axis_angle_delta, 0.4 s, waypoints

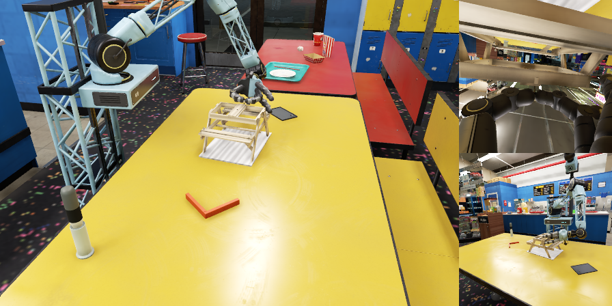R 591 85 181, -10 -98 -16, 99 -8 -8, 0, tips 0 -13 158, 30 110 167, 0 9 160, -30 110 168. Base. Camera 729 -1325 729, -13 86 -49, 99 14 -1

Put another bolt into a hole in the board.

position: 0.0 0.0 -0.2; rotation: 0.82 -0.22 0.52 0.1; thumb: 0.0 0.2 -0.1; index: 0.0 0.0 -0.1; middle: 0.0 -0.3 -0.1; ring: 0.0 0.0 0.0
base: 0.0 0.0 0.0
